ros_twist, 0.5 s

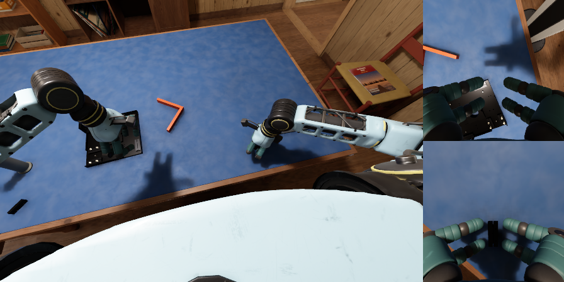R 338 -240 774, 7 10 -99, 78 -62 0, 25, tips 19 -21 109, 19 21 109, -19 21 109, -19 -21 109. L 378 175 910, -7 -19 -98, -94 33 0, 26, tips 19 21 109, 19 -21 109, -19 -21 109, -19 21 109. Base. Camera 114 -14 1361, 43 -10 -90, -22 -97 0

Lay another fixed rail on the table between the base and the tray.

right_twist: {linear: {x: 0.001, y: 0.002, z: -0.019}, angular: {x: 0.00, y: 0.00, z: 0.00}}
right_gripper: {position: 0.026}
right_thumb: {thumb_x: 0.000, thumb_y: 0.000, thumb_z: 0.000}
right_index: {index_x: 0.000, index_y: 0.000, index_z: 0.000}
right_middle: {middle_x: 0.000, middle_y: 0.000, middle_z: 0.000}
right_ring: {ring_x: 0.000, ring_y: 0.000, ring_z: 0.000}
left_twist: {linear: {x: 0.000, y: 0.000, z: 0.000}, angular: {x: 0.00, y: 0.00, z: 0.00}}
left_gripper: {position: 0.026}
left_thumb: {thumb_x: 0.000, thumb_y: 0.000, thumb_z: 0.000}
left_index: {index_x: 0.000, index_y: 0.000, index_z: 0.000}
left_middle: {middle_x: 0.000, middle_y: 0.000, middle_z: 0.000}
left_ring: {ring_x: 0.000, ring_y: 0.000, ring_z: 0.000}
cmd_vel: {linear: {x: 0.000, y: 0.000}, angular: {z: 0.000}}
